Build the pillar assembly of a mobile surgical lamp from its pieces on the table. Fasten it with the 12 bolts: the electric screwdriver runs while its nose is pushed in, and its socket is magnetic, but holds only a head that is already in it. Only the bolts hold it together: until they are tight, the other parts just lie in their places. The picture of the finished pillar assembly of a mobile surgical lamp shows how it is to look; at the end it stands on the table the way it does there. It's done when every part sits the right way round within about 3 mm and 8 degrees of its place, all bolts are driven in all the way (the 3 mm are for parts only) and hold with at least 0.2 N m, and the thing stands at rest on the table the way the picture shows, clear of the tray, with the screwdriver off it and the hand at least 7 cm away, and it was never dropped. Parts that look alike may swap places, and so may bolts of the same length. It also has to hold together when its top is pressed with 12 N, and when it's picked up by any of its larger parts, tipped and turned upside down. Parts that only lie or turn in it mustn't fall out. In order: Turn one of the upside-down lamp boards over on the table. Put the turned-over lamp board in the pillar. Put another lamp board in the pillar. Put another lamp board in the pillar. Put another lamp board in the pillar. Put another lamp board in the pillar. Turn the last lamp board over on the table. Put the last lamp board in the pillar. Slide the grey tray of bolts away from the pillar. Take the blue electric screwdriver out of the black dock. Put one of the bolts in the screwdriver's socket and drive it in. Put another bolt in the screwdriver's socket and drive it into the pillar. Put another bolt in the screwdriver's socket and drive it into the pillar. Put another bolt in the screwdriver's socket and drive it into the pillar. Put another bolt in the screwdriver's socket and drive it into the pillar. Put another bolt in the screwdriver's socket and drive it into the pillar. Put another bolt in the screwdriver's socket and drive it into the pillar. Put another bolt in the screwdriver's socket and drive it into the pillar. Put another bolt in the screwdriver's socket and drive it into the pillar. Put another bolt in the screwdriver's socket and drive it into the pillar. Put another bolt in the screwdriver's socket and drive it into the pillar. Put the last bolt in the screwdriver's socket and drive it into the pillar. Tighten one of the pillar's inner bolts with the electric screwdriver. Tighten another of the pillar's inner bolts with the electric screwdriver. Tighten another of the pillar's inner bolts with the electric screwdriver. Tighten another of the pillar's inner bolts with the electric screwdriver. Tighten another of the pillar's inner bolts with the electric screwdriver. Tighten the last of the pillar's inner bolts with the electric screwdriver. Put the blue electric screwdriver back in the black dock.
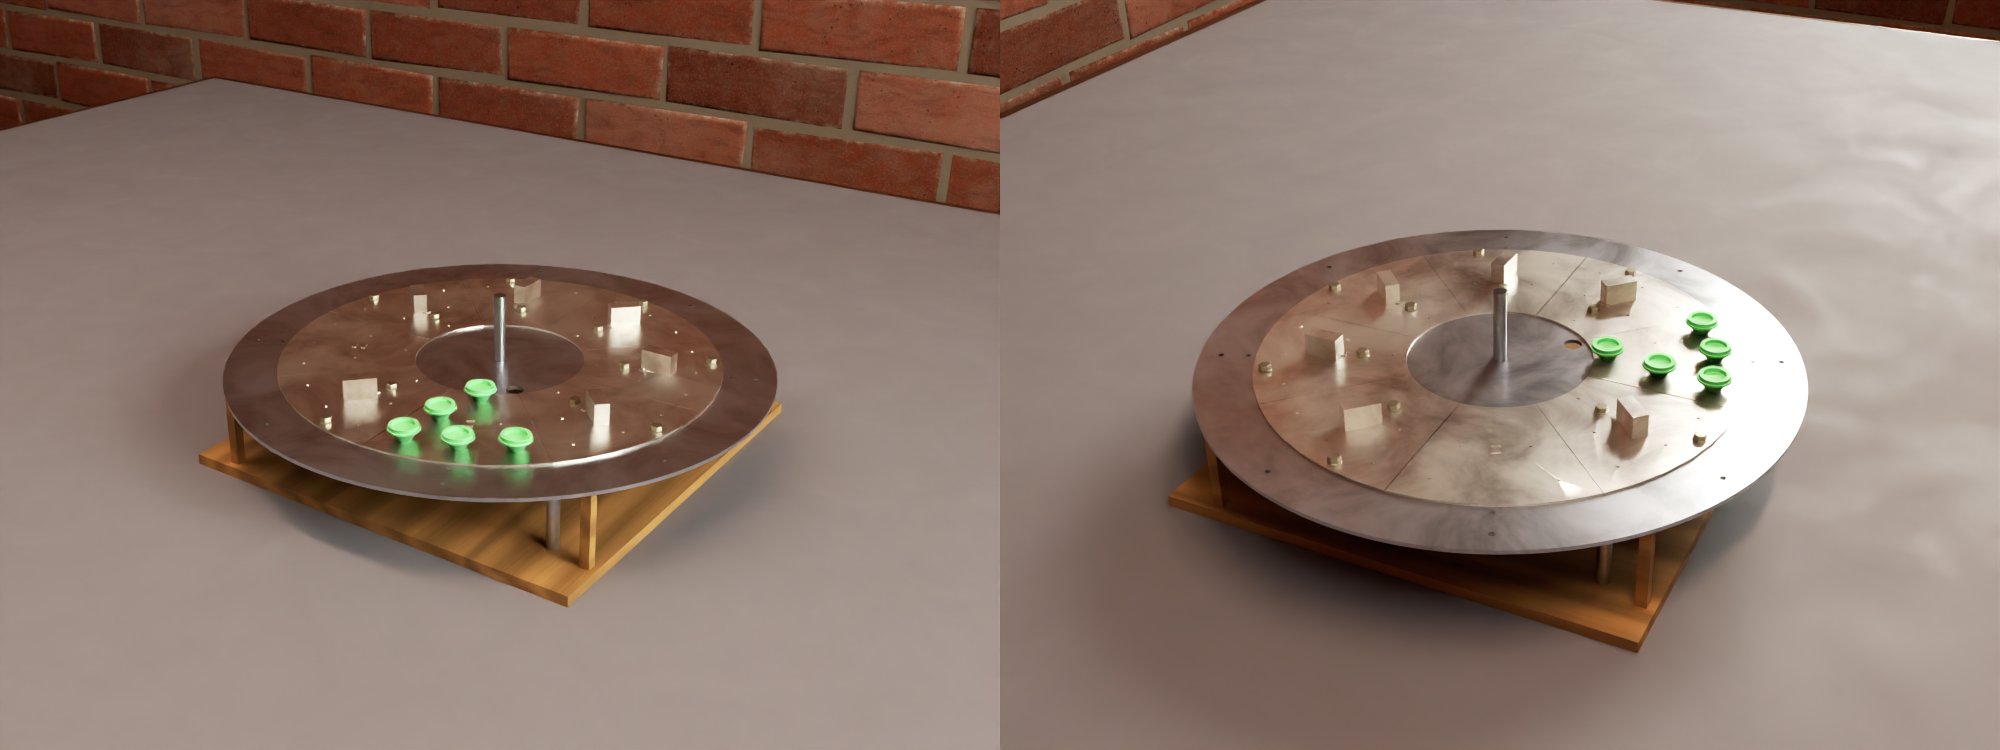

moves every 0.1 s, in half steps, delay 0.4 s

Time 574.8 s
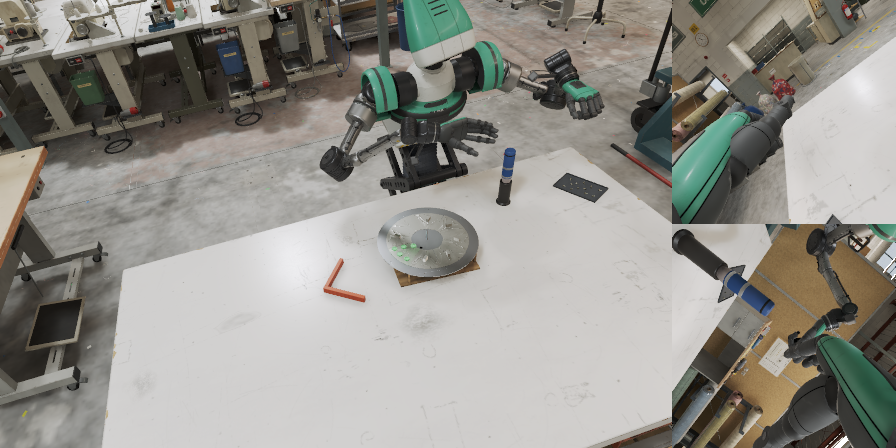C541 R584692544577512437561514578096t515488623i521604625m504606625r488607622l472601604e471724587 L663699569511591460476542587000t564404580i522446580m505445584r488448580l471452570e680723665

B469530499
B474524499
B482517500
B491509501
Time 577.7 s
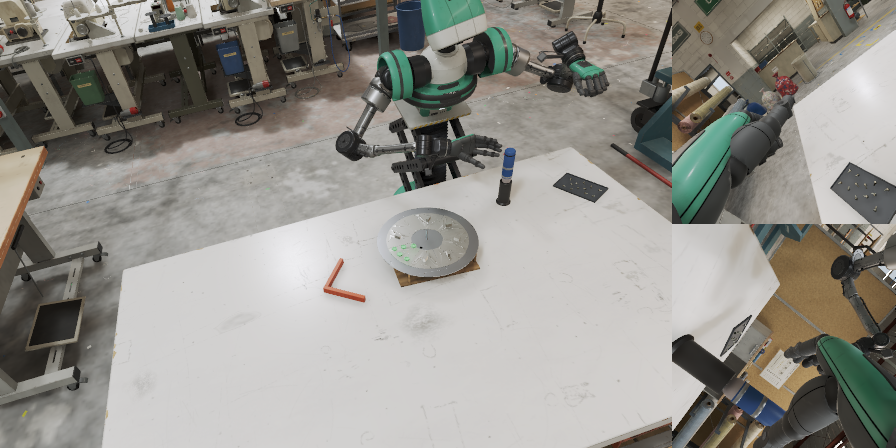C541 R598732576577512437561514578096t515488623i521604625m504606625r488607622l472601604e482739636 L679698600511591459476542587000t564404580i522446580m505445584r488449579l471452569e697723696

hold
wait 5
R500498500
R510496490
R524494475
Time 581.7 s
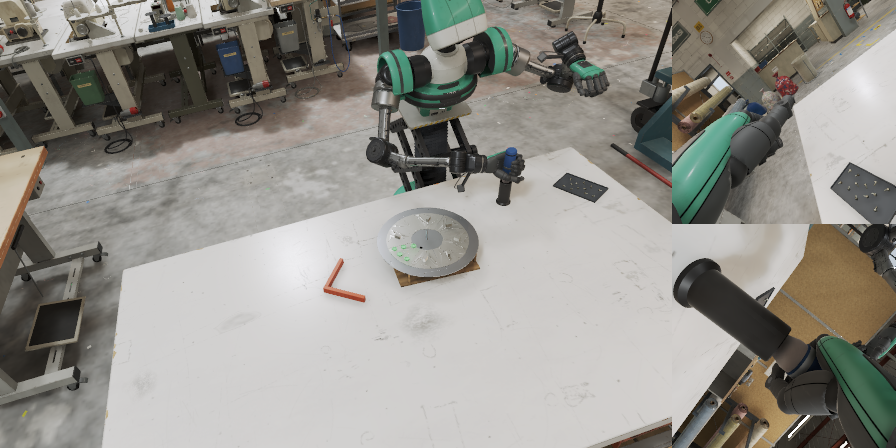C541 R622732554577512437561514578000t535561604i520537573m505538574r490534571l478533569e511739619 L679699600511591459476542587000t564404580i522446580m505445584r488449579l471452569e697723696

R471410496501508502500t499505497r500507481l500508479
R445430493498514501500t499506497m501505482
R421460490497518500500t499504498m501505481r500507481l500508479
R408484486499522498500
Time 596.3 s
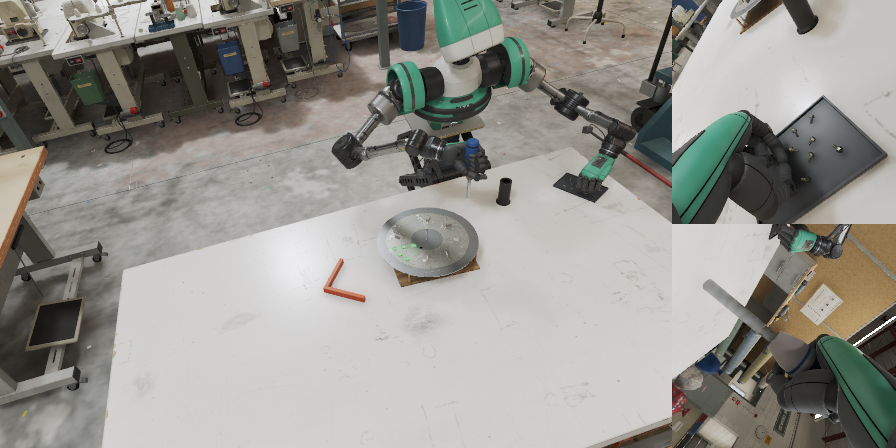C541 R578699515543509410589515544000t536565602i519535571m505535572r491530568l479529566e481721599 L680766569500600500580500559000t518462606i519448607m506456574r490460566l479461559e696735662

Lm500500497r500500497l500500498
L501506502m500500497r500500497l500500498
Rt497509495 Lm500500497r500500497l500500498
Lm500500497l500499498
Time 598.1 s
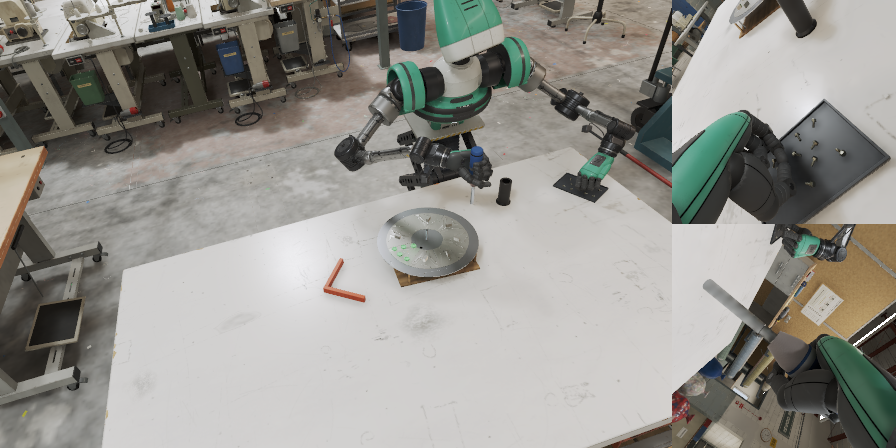C541 R583708514544513411588511545000t536565602i520535571m505535572r491530568l479529566e483724599 L678764568501600497583500556000t518461606i519449607m507455563r490457556l478459551e696735661

R586536473545492486500 L452498480481530493500
R586538475545492486500 L454498479481530493500
R589540476544492484500 L454498479481528495500
R589540476543492486500 L455498480482528497500t500495498
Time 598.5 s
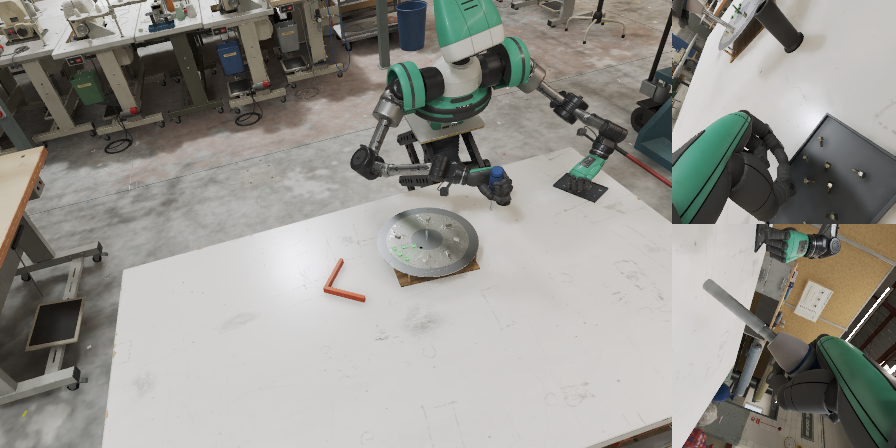C541 R601722508551534421585487550000t536565602i520535571m505535572r491530568l479529566e502732590 L668764562504599484592502539000t518461606i519449607m507455563r490457556l478458551e693737657

R587540483539492488500 L457498479480530498500
R582542492534494490500 L455500477480530498500
R576546504525496492500 L457500479480528498500i501505496
R570546515516498494500 L458498480482526500500
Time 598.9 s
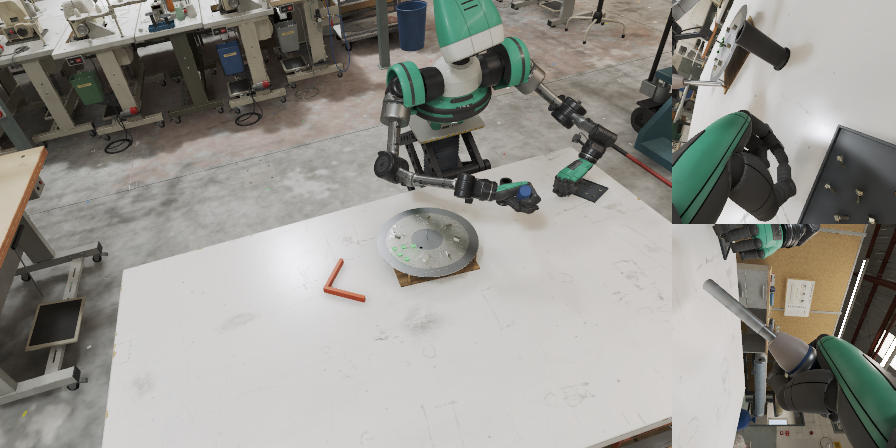C541 R621732503561550439579462547000t536565602i520535571m505535572r491530567l479529566e523733583 L658763557504595470598502517000t518461606i519449608m507455563r490457556l478459551e690739652

R561542517512500495500 L463498481483524501500
R551540518509500498500 L469500484484522500500
R536534522507498499500e522504508 L474502488487518500500
R521526529 L480504491490514500500
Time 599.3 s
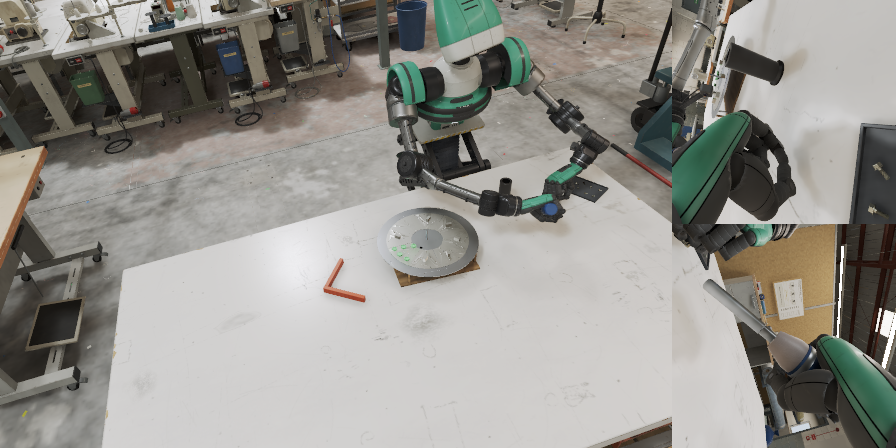C541 R636742504566557451575449542000t536565602i520535571m505535571r491530567l479529566e537732582 L650763552498591458600502498000t518461606i519449608m507455563r490457556l478459551e687740649

R511518529 L486510496494508499500
R506512526 L492512499497504500500
R501506514
R499500506 Li501506496
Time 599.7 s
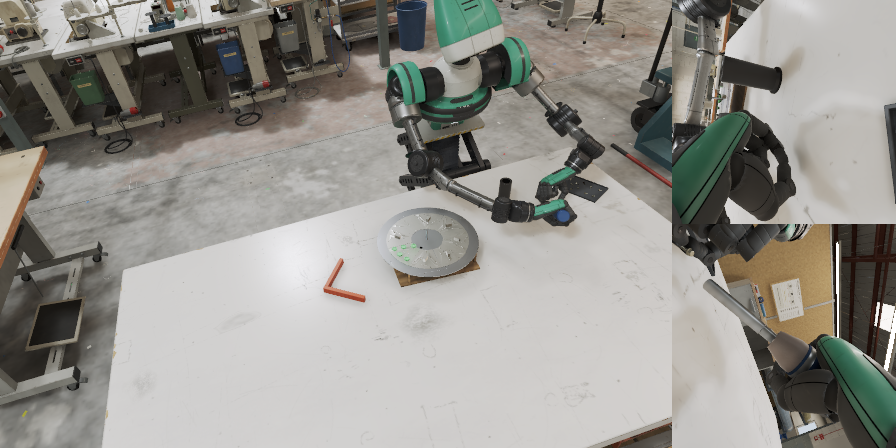C541 R646751508568558455574445540000t536565602i520535571m505535571r491530567l479529566e546732584 L644763549490586449599501483000t518461606i519448608m507455563r490457556l478458551e684741645

hold
Rr499509481
Rl499510480 L501498502
hold
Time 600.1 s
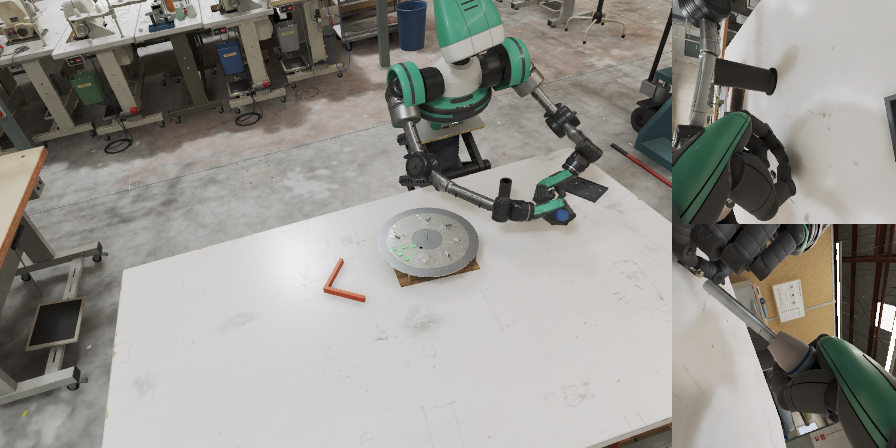C541 R647753512568558455574445540000t536565602i520535571m505535571r491530567l479529566e545736586 L642765548489585448598501480000t518461606i519449608m507455563r490457556l478458551e683742644

L500500500
hold
L498502501
Rt498509494 L498502501
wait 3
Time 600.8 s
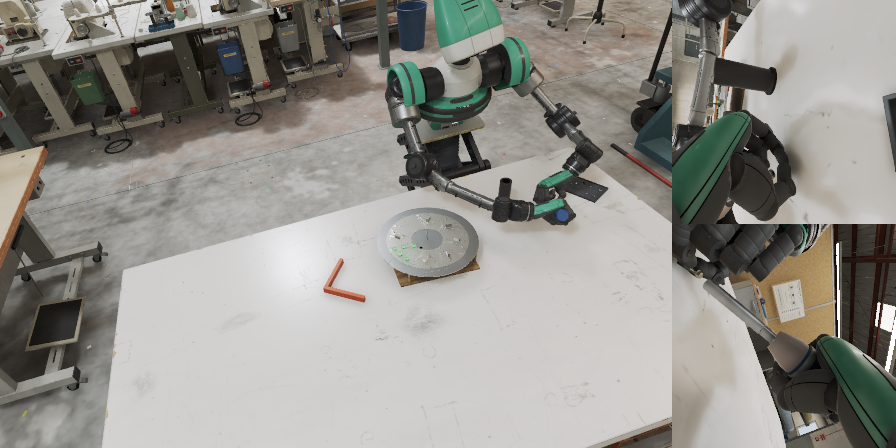C541 R647753512568558455574445540000t536565602i520535571m505535571r491530567l479529566e545736586 L642765548489585448598501480000t518461606i519449608m507455563r490457556l478458551e683742644

hold
Lt500496498
hold
Ri500509487l499510481
L500500500
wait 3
Rt497509495
hold
hold
Rt498509494
hold
Ri501509486
hold
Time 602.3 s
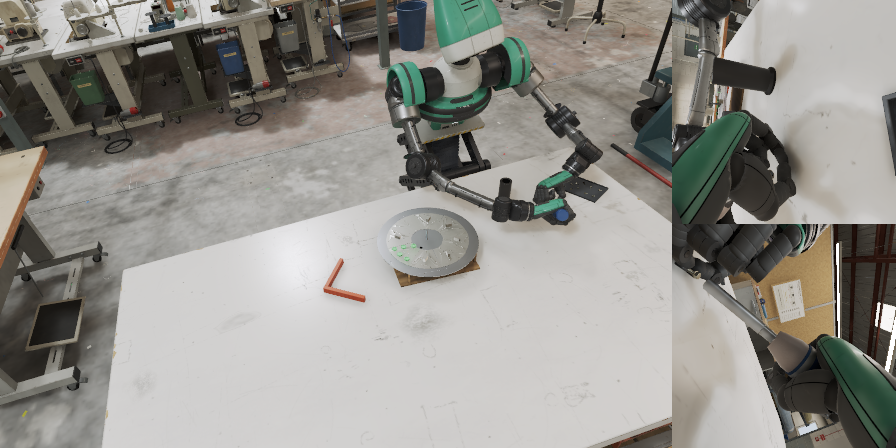C541 R647753512568558455574445540000t536565603i519536571m505535571r491530567l479529566e545736586 L642766548489585448598501480000t518461606i519449607m507455563r490457556l478458551e683742645

hold
Li501506495
hold
hold
Rt498509493r499510482 Lt500496499
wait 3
Rt498509495
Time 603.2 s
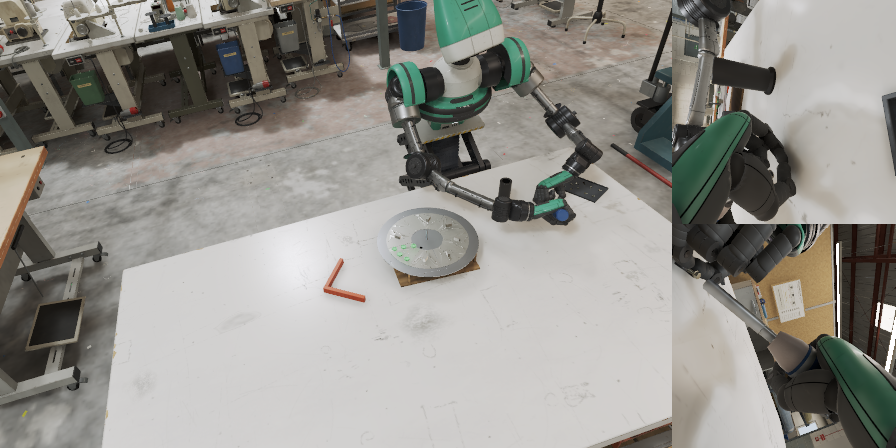C541 R647753512568558455574445540000t536565603i519536571m505535571r491530567l479529566e545736586 L642766548489585448598501480000t518461606i519448607m507455563r490457556l478459551e683742645

hold
hold
hold
Rt498509494
hold
hold
Ri501509486
hold
hold
hold
Rl500510481
Lt500497499
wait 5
Rl499510482
hold
hold
hold
hold
Li502507495
hold
hold
L501502502
Ri502509486l499510481
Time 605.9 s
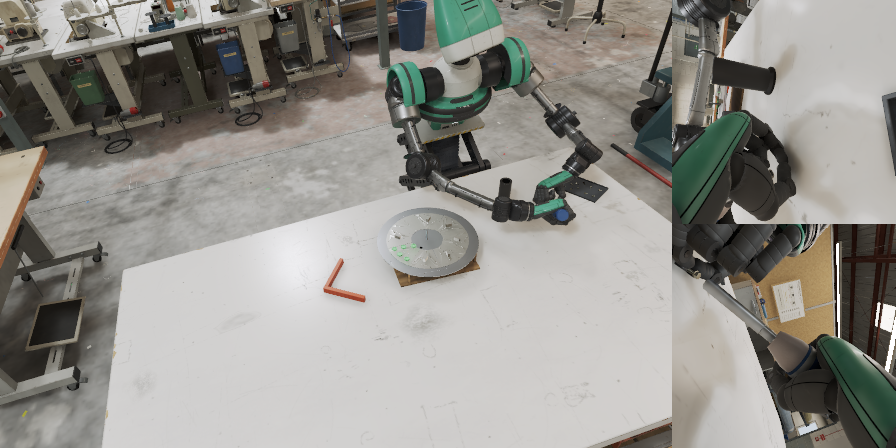C541 R647753512568558455574445540000t536565602i520536571m505535572r491530567l479529566e545736586 L642766548489585448598501480000t518461606i519448607m507455563r490457556l478458551e683742644

hold
hold
hold
hold
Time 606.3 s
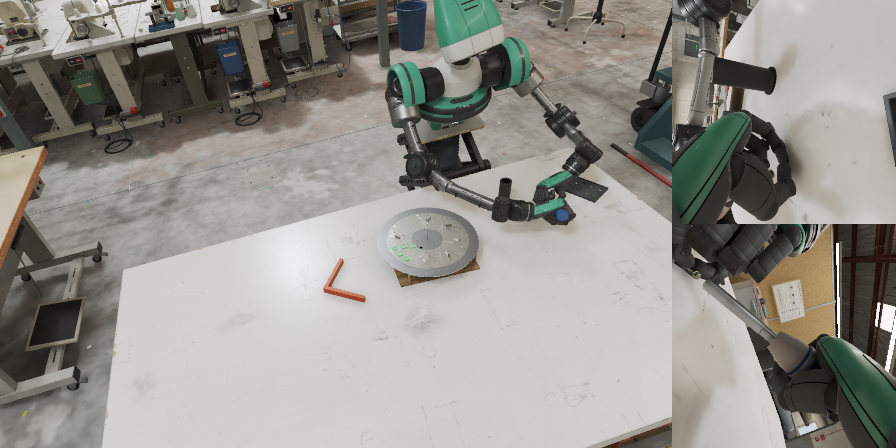C541 R647753512568558455574445540000t536565602i520536571m505535572r491530567l479529566e545736586 L642766548489585448598501480000t518461606i520449607m507455563r490457556l478458551e683742644

Ri501509486
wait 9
Lt501497500
hold
R500500503i500509486
R502502506
R501502507
R501500507
hold
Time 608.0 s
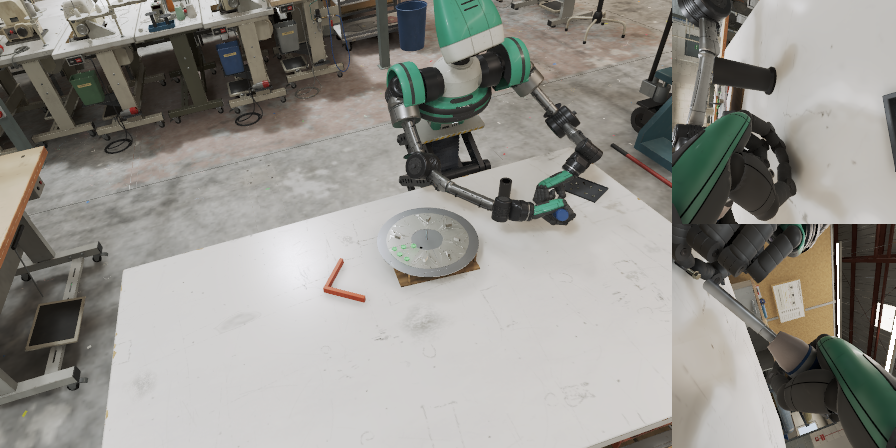C541 R647753512568558455574445540000t536565602i520536571m505535571r491530567l479529566e545736586 L642766548489585448598501480000t518461606i520449607m507455563r490457556l478458551e683742644

R500500503
R501500504
R501502504i501509486
R501502504
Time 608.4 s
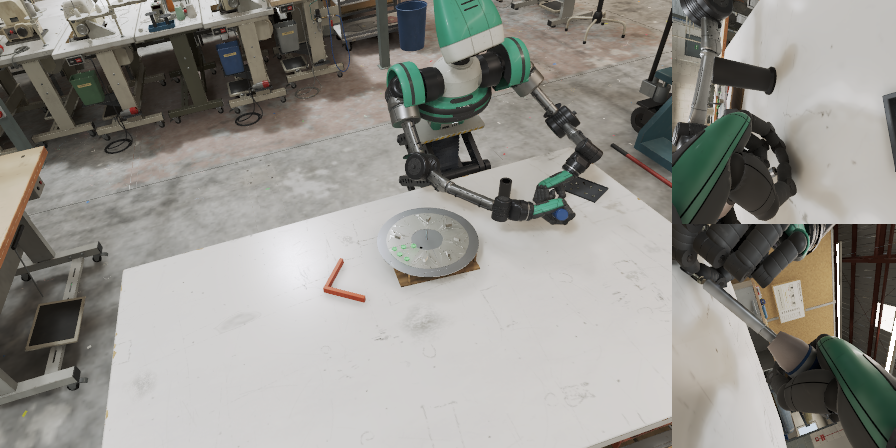C541 R648754514568558455573445540000t536565602i519536571m505535572r491530567l479529566e544737587 L642766548489585448598501480000t518461606i520449607m507455563r490457556l478459551e683742644

R502502506
R504502507 Lt500497499
R504504507
R504504507
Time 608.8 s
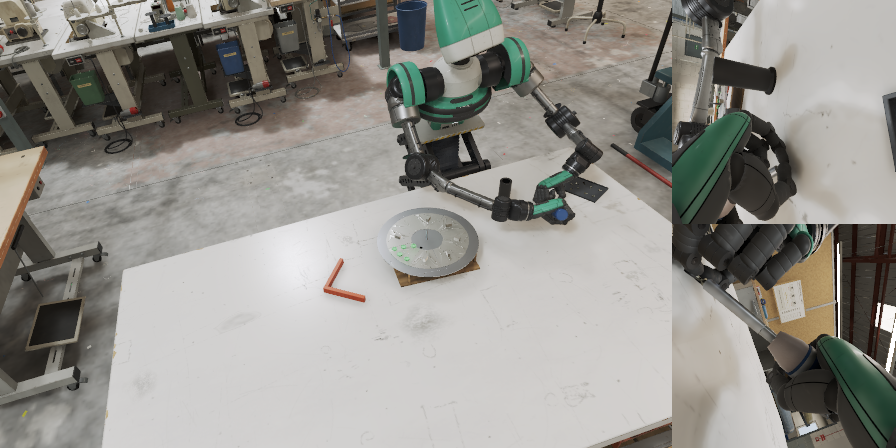C541 R648755514568558455574445540000t536565602i520536571m505535572r491530567l479529566e544738587 L642766548489585448598501480000t518461606i520449607m507455563r490457556l478459551e683742644

R504504507
R504502507 Lt500494497i500504499
R505502506
L499502498
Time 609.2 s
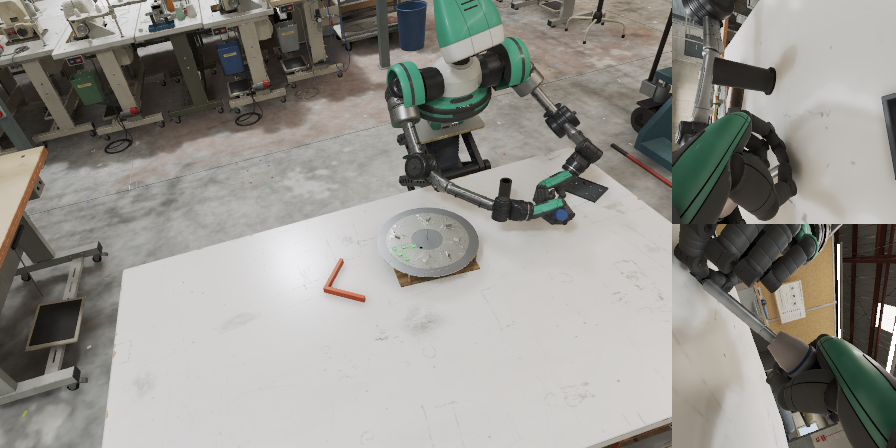C541 R648756515568558455574445540000t536565602i520536571m505535571r491530567l479529566e544738588 L642766548489585448598501480000t518462606i520451606m507455563r490457556l478459551e683742645

R499500506 L499500498t500493497
R497498503
R499496498
R499494496l499510480
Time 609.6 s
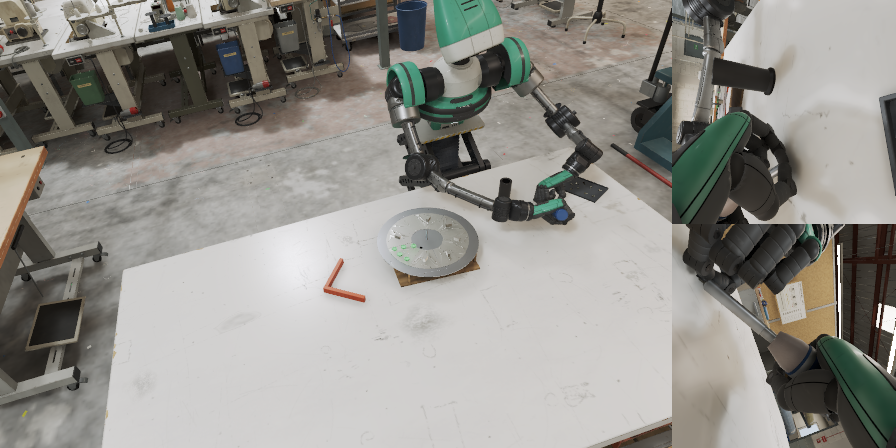C541 R648756516568558456573445540000t536565602i520536571m505535571r491530567l479529566e544739588 L642766548489585448598500480000t518461606i520451606m507455563r490457556l478459551e683742645

R498490494 Li501505498
R496488493
R498490494 L497502500t500493497i500505497
hold
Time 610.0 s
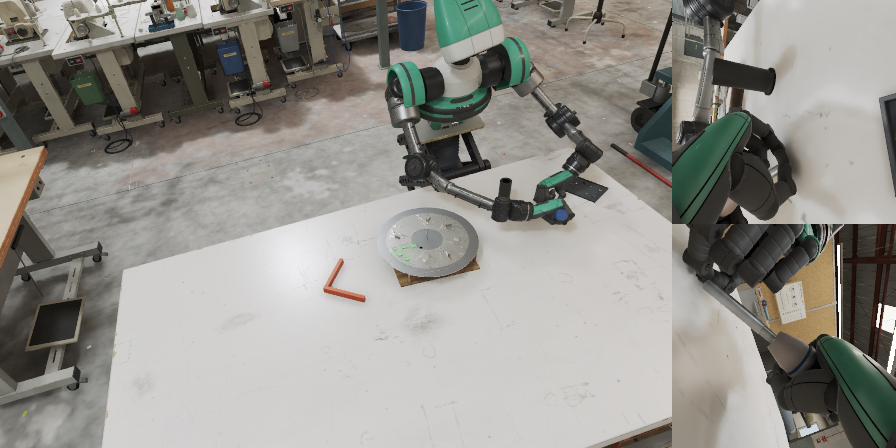C541 R648756515568558455573445540000t536565602i520536571m505535571r491530567l479529566e544738588 L642766548489585448598501480000t518461606i520451607m507455563r490457556l478458551e683742645

R500496500
hold
Li501504497
hold
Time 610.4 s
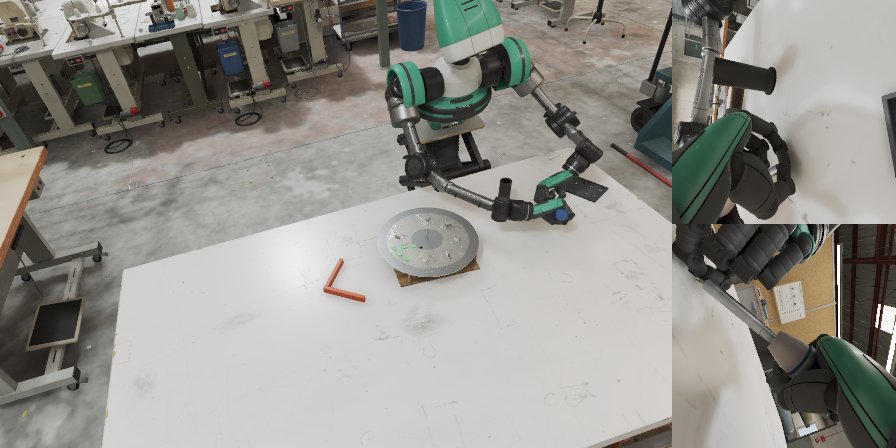C541 R648754514568558455573445540000t536565602i520536571m505535571r491530567l479529566e544738587 L642766548489585448598501480000t517460606i520451607m507455563r490457556l478458551e683742645

hold
R499498498 L498502501i501505497
R498498501 L500498500
Lt501494497
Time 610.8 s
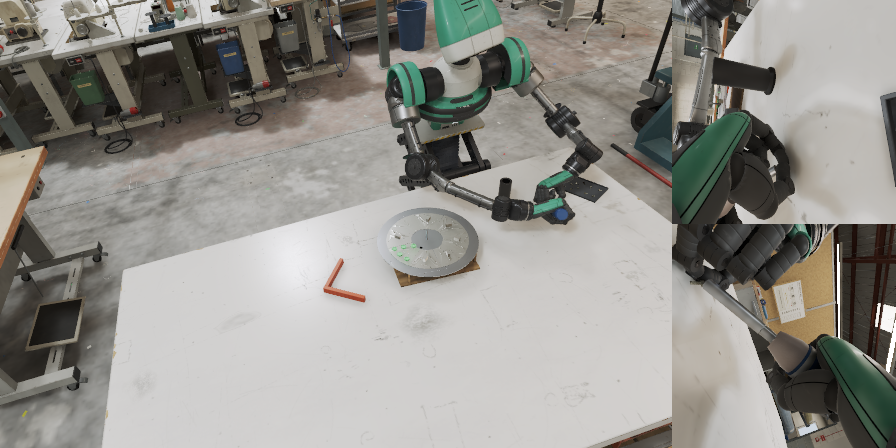C541 R648754514568558455573445540000t536565602i520536571m505535571r491530567l479529566e544738587 L642766548489585448598501480000t517459606i520450607m507455563r490457556l478458551e683742645

Rl500510481
hold
hold
hold
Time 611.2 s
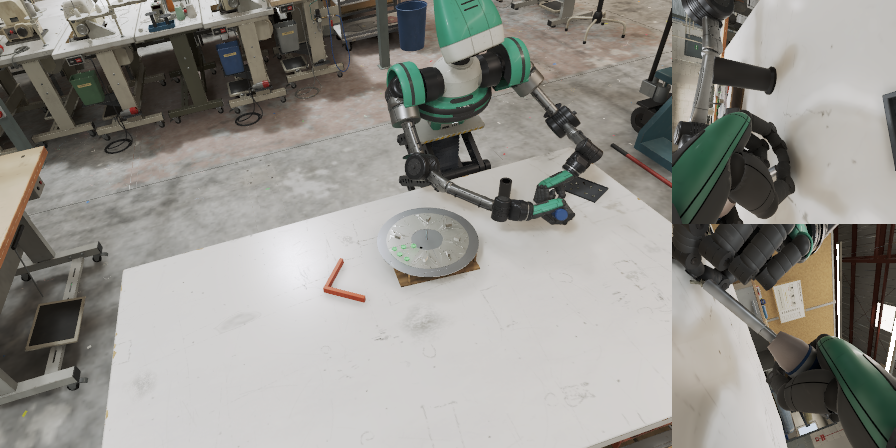C541 R647754514568558455573445540000t536565602i520536571m505535571r491530567l479529566e544738587 L642766548489585448598501480000t517459606i521450607m507455563r490457556l478459551e683742644

hold
Ri502508486l499510481
Rt497509494
hold
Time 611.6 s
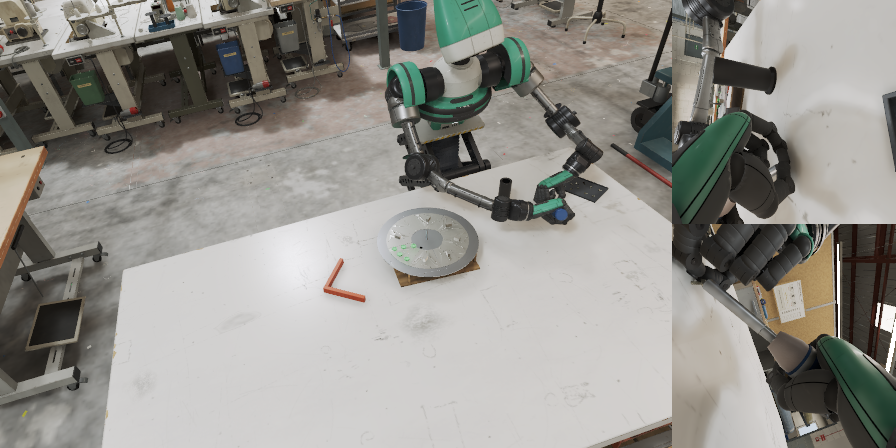C541 R648754514568558455574445540000t536565602i520536571m505535571r491530567l479529566e544738587 L642766548489585448598501480000t517459606i521450607m507455563r490457556l478459551e683742644

hold
hold
R498490491 Lt501496497i500504497m500500501r500500501l500500501
R494480477 Lt500500499i499499499m500501505r500501502l501502502
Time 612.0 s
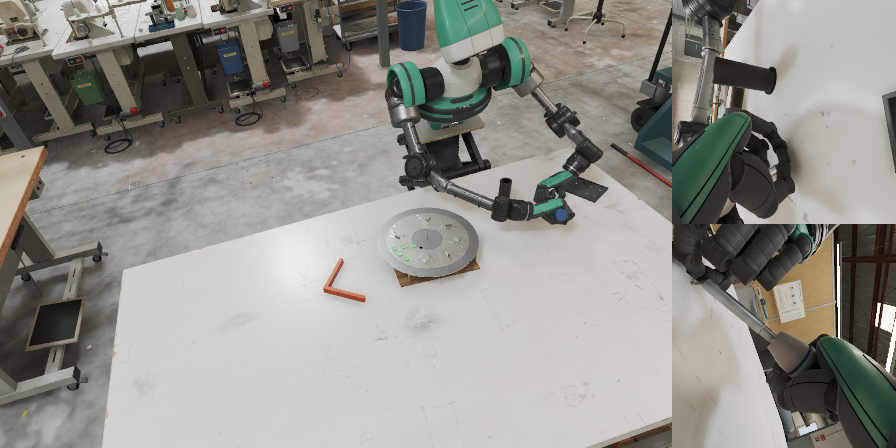C541 R648754514568558455574445540000t536565602i520536571m505535571r491530567l479529566e544738587 L642766548489585448598501480000t518459606i521450607m507455563r490457556l478458551e683742644

R480462467497500503500t498509494i501508485 Lt500505500i498493500m500501509r500501505l500501504
R460446471488502505500 Lt500507501i498490501m500499507r500502508l501502506
R442434478482504507500 L498498501i499491502m500500506
R433428485478504508500 Li499495501r500501504l501501504
R427428493472506510500 Lt500501500l500500502
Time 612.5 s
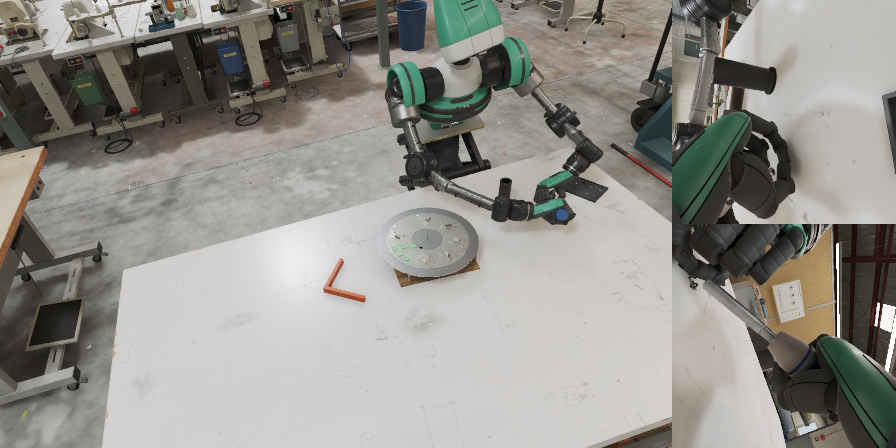C541 R647753512568558455573445540000t536565602i520536571m505535571r491530567l479529566e545736586 L642766548489585448598501480000t518459606i521450607m507456565r490457557l478459552e683742644

R424436506466506512500 Li499500500r500500501
R420444517462508513500i501509486e405498508 L498490501
R420450525457508514500 L497474500i500501500
R416454530455508514500 L495462491509500498500
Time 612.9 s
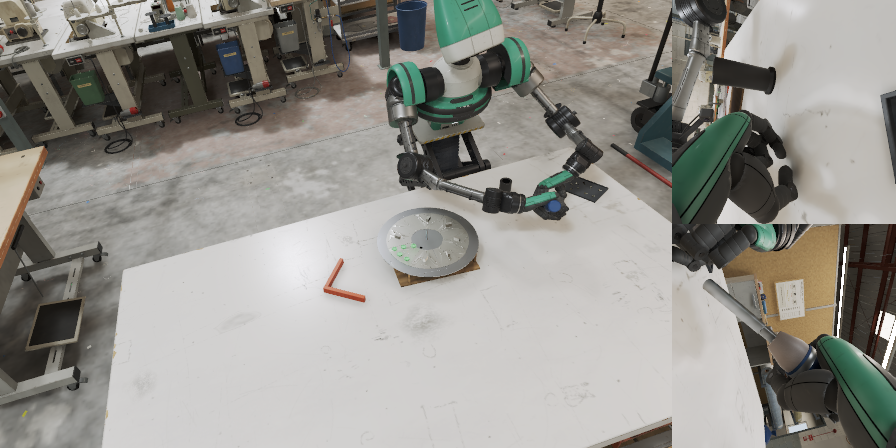C541 R636740506564555446576453544000t536565602i520535571m505535571r491530567l479529566e536734583 L642766548489585448598501480002t518466607i519440608m507456574r490460565l479461558e683742645

R417454532453510515500 L494460477525500495500
R416452530454510517500t497509495 L491464464538500492500
R413452530456508516500 L489468455546500490500
R421450527462508513500 L489472455546500490500
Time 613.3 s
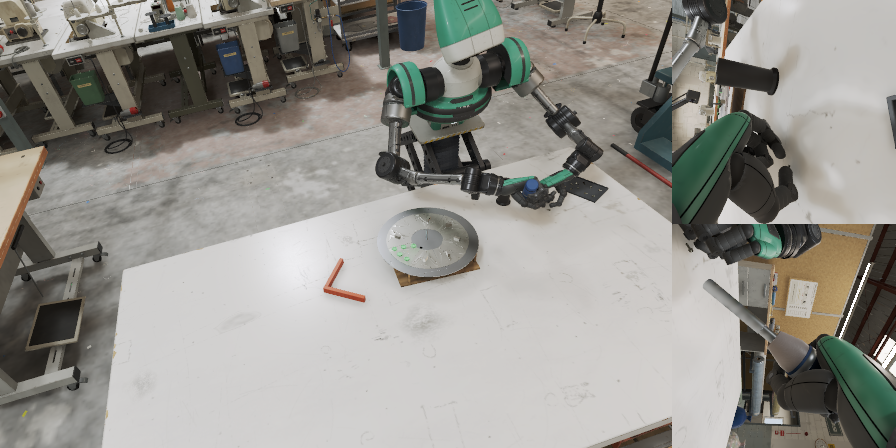C541 R617726509555540427583478551000t536565602i520535571m505535571r491530567l479529566e511734587 L642762548489585449598501480003t518466606i518440608m507456574r490460566l479461560e683740642

R437446518469506510500 L490476459541500490500
R456450510479504507500 L493482467534500490500
R470464504491502505500 L495488475526500494500e453426446
R483478501497502503500 L499492486516498494500
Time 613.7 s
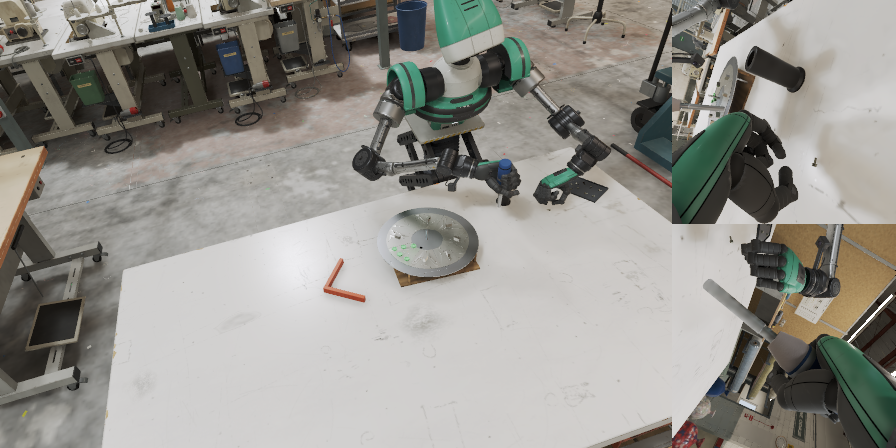C541 R600716514547520414588502548000t536565602i520536571m505535571r491530567l479529566e496731593 L641757542493595471598501480002t518466606i518440608m507456574r490460566l479461560e678731626

L502496493506498498500
hold
hold
hold
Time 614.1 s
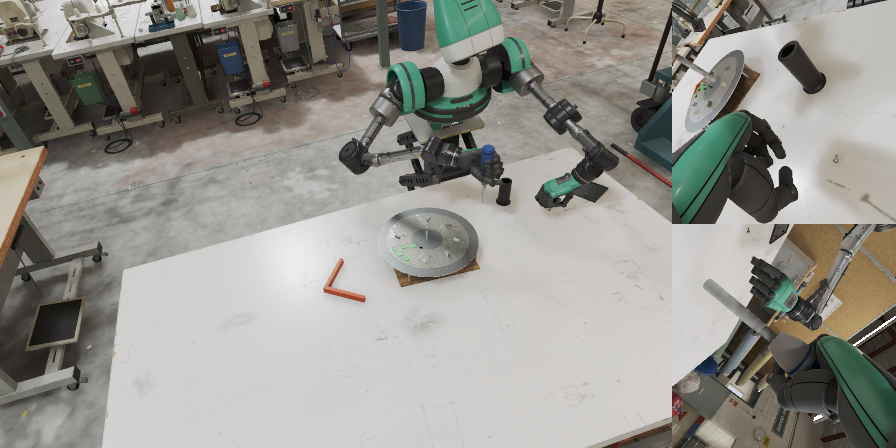C541 R590706517544508410589514544000t536565602i520536571m505535571r491530567l479529565e487726597 L639753535499600497598501480002t518466606i518440608m507456574r490460566l479461560e666715610

hold
hold
hold
hold
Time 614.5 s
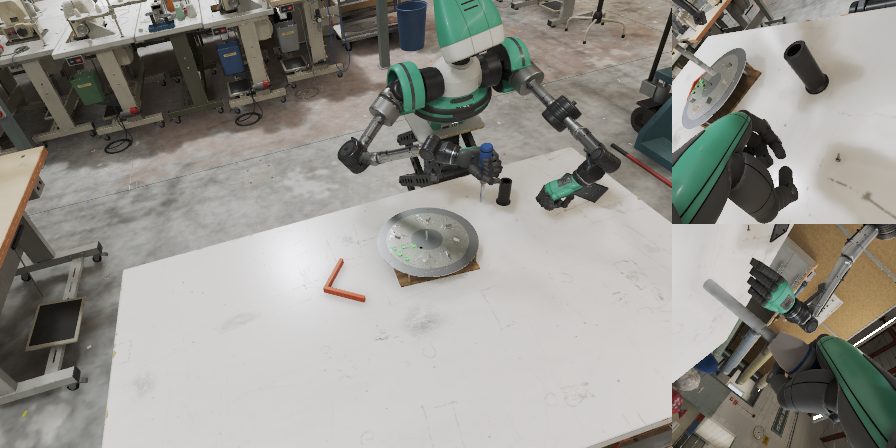C541 R589705517543507410589514544000t536565602i520536571m505535571r491530567l479529565e486726597 L639753534500600500598500480002t518466606i518440608m507456574r490460566l479461560e664712608

hold
Rt498508494
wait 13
L501502504500492500500
L505508509500476500500
Rt498507496 L510514515500460500500
L512520521500446500500
L513526525500436500500
R498496501 L513528528500432500500e558556579
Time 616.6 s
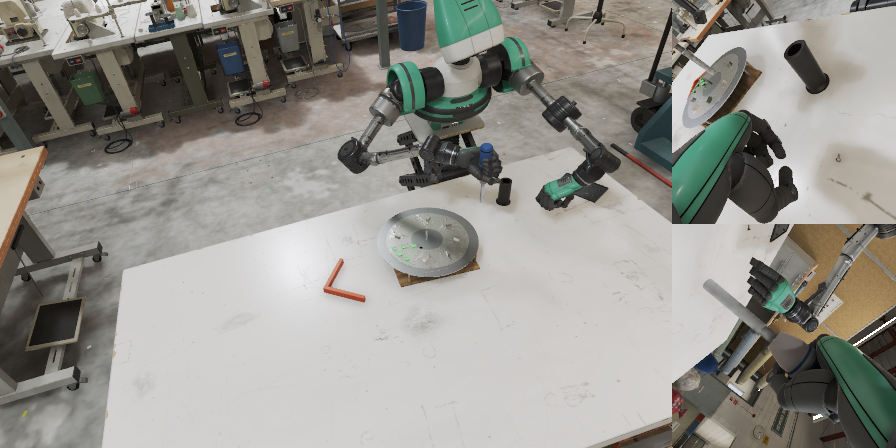C541 R589705517543507410589514544000t536566601i520536571m505535571r491530567l479529565e486726597 L639753535500600500598500483002t518466606i518440608m507456574r490460566l479461560e665713609

L513526528498434501500
L512522524498438501500
L511518519500448500500
L507514515501462502500
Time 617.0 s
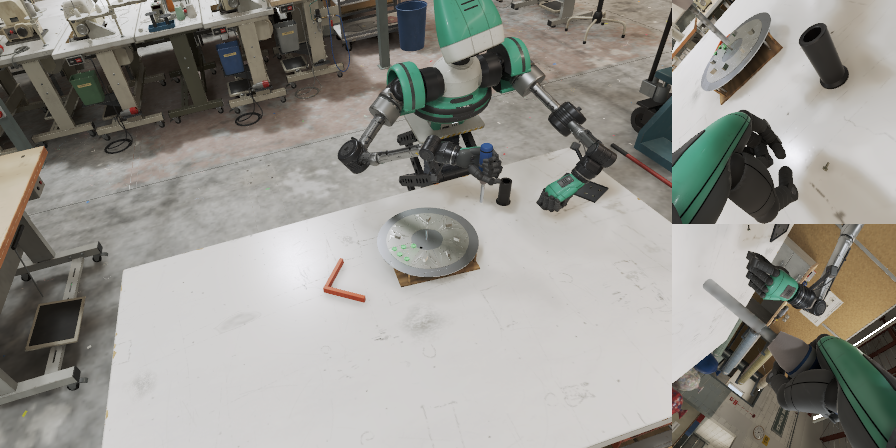C541 R589705517543507410589514544000t536565602i520536571m505535571r491530567l479529565e486726597 L641757538500600500598500520002t518466606i518440608m507456574r490460566l479461560e676725620

Rt497507496 L503508510500478500500
L501502504500490500500
hold
hold
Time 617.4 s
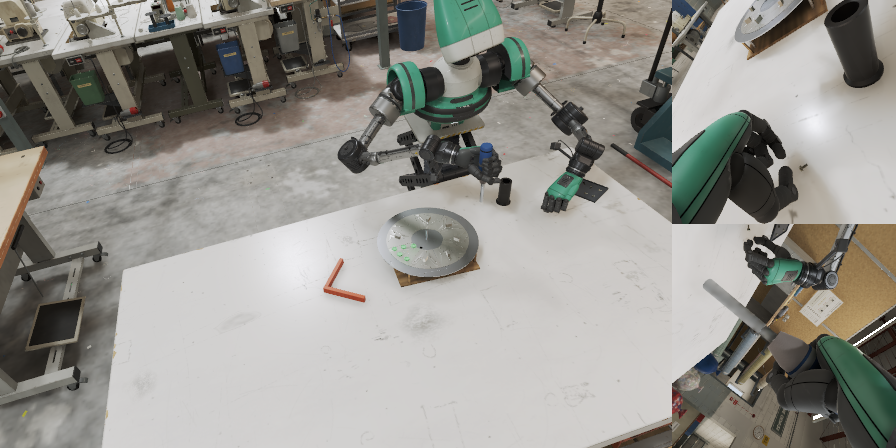C541 R589705517543507410589514544000t536565602i520536571m505535571r491530567l479529565e486726597 L644762543500600500579500561002t518466606i518440608m507456574r490460566l479461560e684733635

Rl498510482
hold
hold
Rl499510482
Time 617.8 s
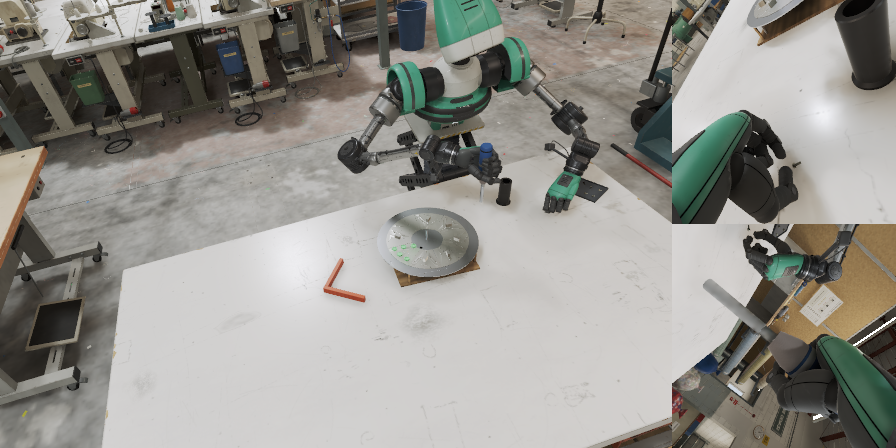C541 R589705517543507410589514544000t536565602i520536571m505535571r491530567l479529565e486726597 L645764545500600500572500569002t518466606i518440608m507456574r490460566l479461560e686735638

hold
Rt498507495
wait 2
Rl499510481 L497502505500504500500
L493508511500510500500
L493512511500510500500
L496514508500506500500
L497512505
L497510503
hold
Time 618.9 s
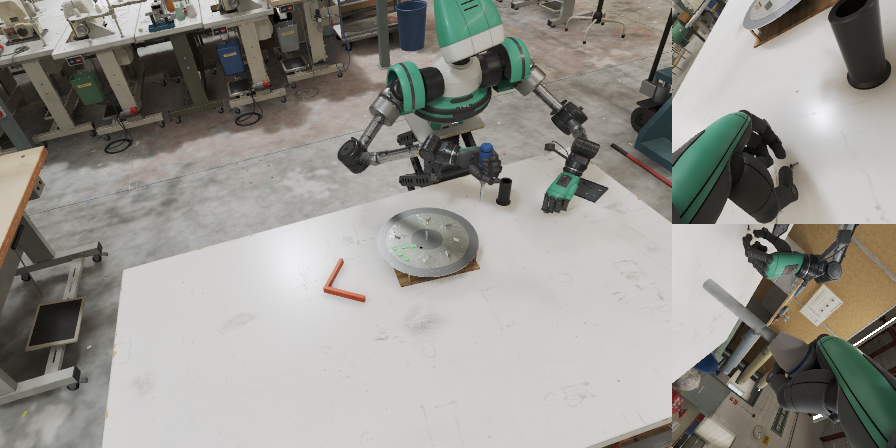C541 R589705517543507410589514544000t536565602i520536571m505535571r491530567l479529565e486726597 L644765546500600500575500566002t518466606i518440608m507456574r490460566l479461560e685735638

hold
hold
Rl500510481
hold
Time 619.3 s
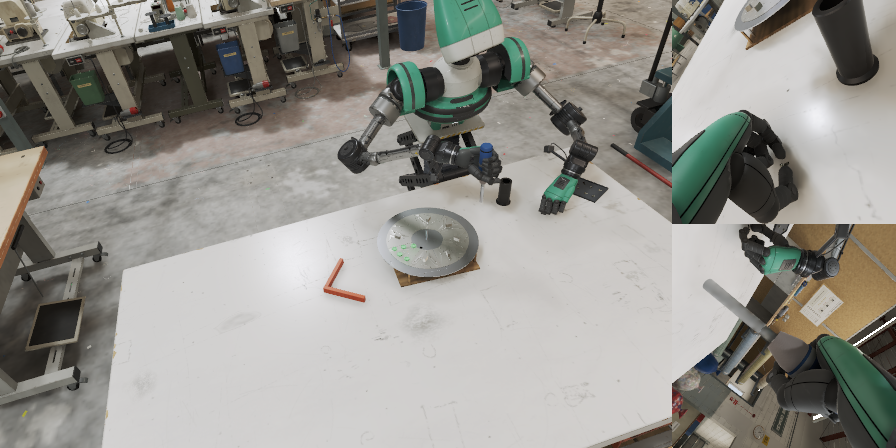C541 R589705517543507410589514544000t536565602i520536571m505535571r491530567l479529565e486726597 L643767546500600500576500564002t518466606i518441608m507456574r490460566l479461560e685736639

Lt500499500i500501501
L501504502t500496500i500504501
Rt497507496
Rl499510482 L501506502t500497500i501505500
Lt500498500i501505500
Lt500498500i501505500
Lt500502499i500501499
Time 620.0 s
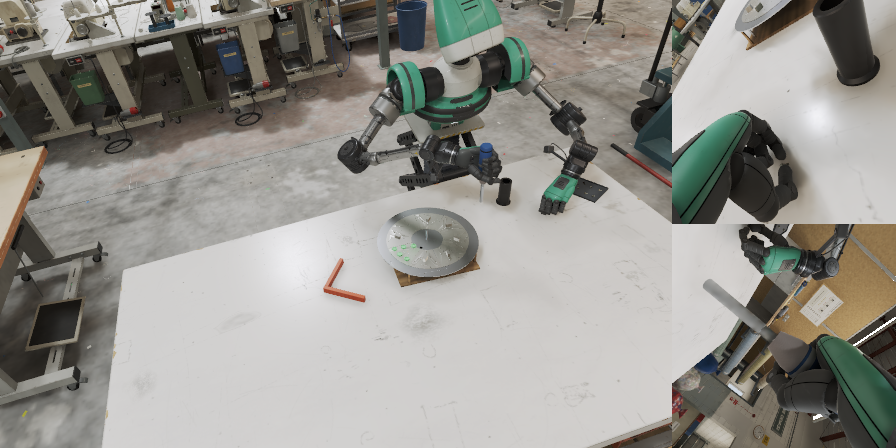C541 R589705517543507410589514544000t536565602i520536571m505535571r491530567l479529565e486726597 L643767546500600500576500564000t518464606i518442608m507456574r490460566l479461560e685736639

Lt500499498i500502498m500500499r500500499l500500499
L503506503m500500497r500500497l501500497
Rt498507496 Lt500496498i500504499
Lm500500497r500500497l501500497
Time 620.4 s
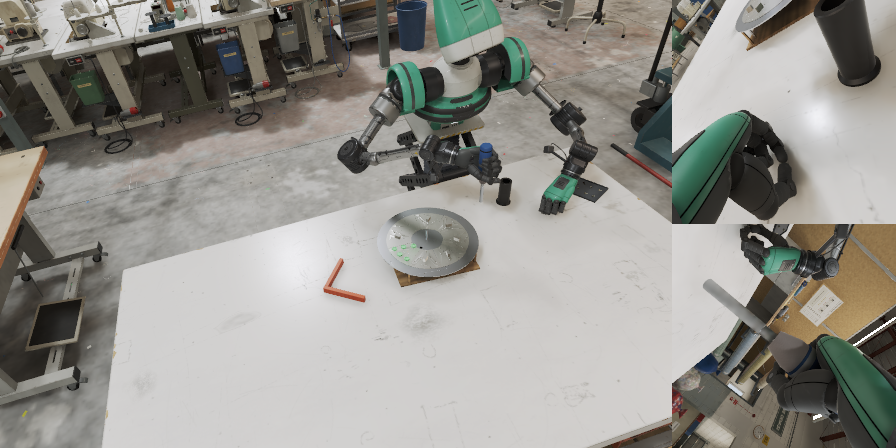C541 R589705517543507410589514544000t536565602i520536571m505535571r491530567l479529565e486726597 L643767546500600500576500564000t518461607i519447608m507456574r490460566l479461560e685736638

L501506502t501496499i501504499m500500497r500500497
Lt501498499m500500497l500500498
Lm500500497r500500497l500499498
Rr498510483l499510482 Lt500499500i500502500m500500497r500499498
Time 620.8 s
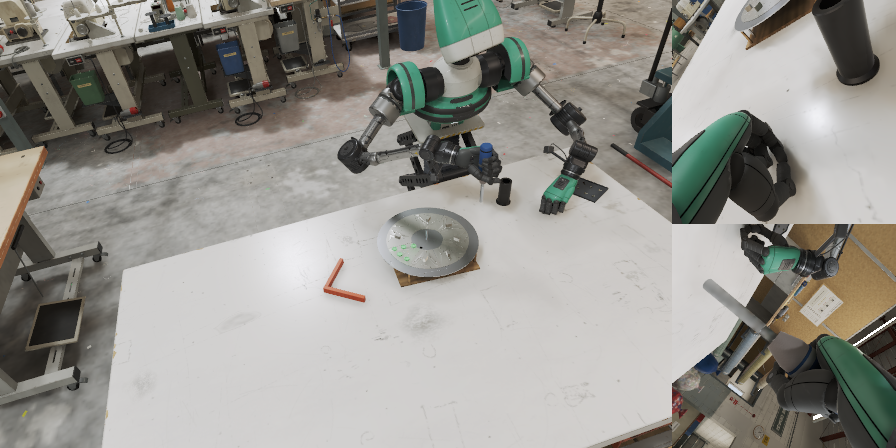C541 R589705517543507410589514544000t536565602i520536571m505535571r491530567l479529565e486726597 L643767546500600500576500564000t517461605i519447606m507456571r490460563l479461557e685736639

Lt500498499i500503499l500499499
Lt500497499r500499499l500499499
Ri501509487 Li500504499m500499499e493512504
Rr499510483 Lt501496498i501504498m500499498r500499498l500499499
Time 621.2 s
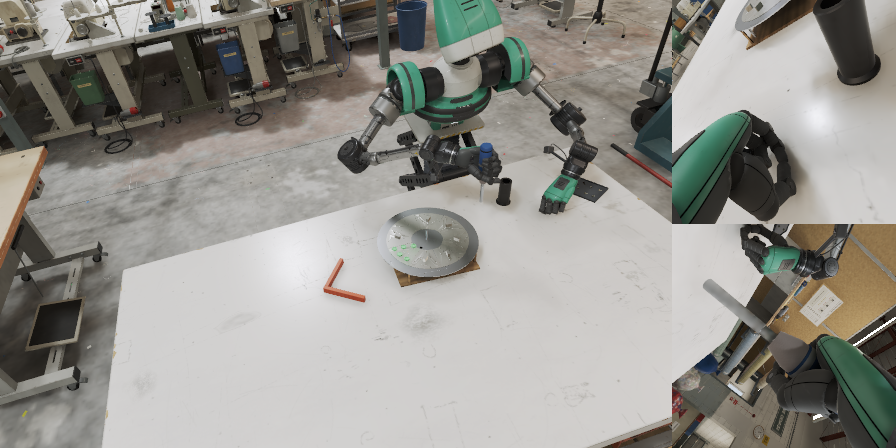C541 R589705517543507410589514544000t536565602i520536571m505535571r491530567l479529565e486726597 L643767546500600500576500565000t518461605i520448606m507456567r490460560l479460554e685736639

Li501505498l500499499
Lm500500498r499499498l500499499
Lt500496498l500500499
Ll500500499
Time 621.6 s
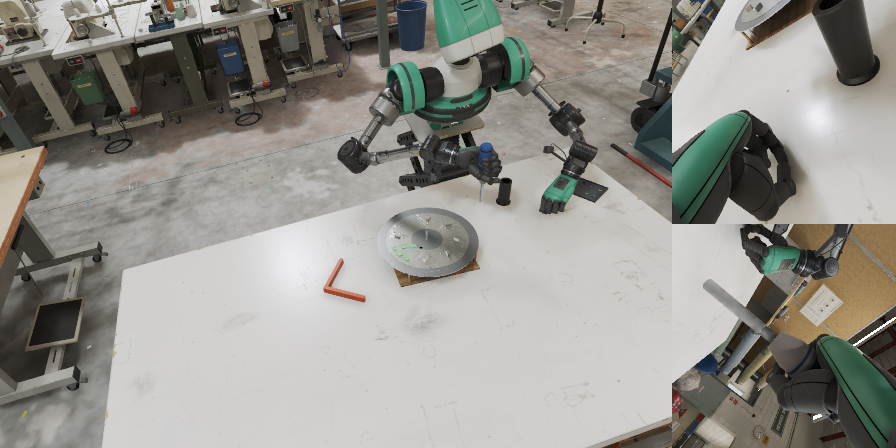C541 R589705517543507410589514544000t536565602i520536571m505535571r491530567l479529565e486726597 L643767546499600500576501565000t518461605i519448606m507456565r490459559l479459553e684737639

Lr500499499
hold
hold
hold
Li500504498
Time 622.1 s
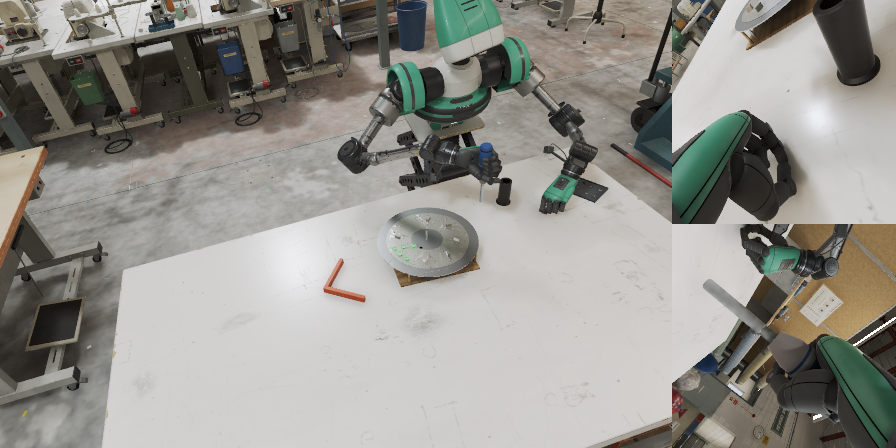C541 R589705517543507410589514544000t536565602i520536571m505535571r491530567l479529565e486726597 L643767546499600500576501565000t518461605i519448606m507455563r490457556l478458551e684737639

Lt500498499i500502499
Rr499510483 Lt500501500i500499500
hold
Lt500502500i500498500
Lt500503500i500497501
Rt498507495 Lt500504501i500496501
